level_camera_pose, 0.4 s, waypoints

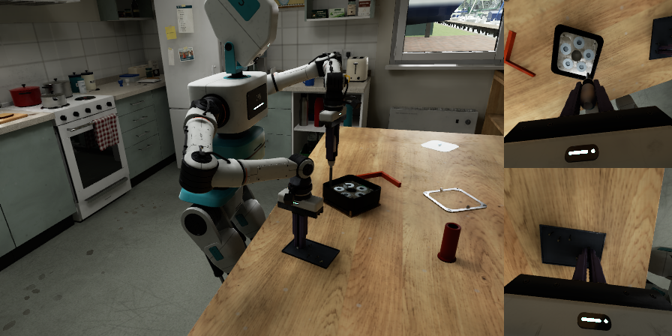R 118 635 894, 0 100 0, -80 0 60, 6. L 268 454 1171, 0 100 -1, -58 -1 -81, 29. Base. Camera 650, -2 39 92, 100 5 0
R530659473500600500420500560006 L567613543500600499442499419029 B500500500

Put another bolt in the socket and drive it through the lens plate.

R530659473500600500420500560008 L567613543500600500441500419000
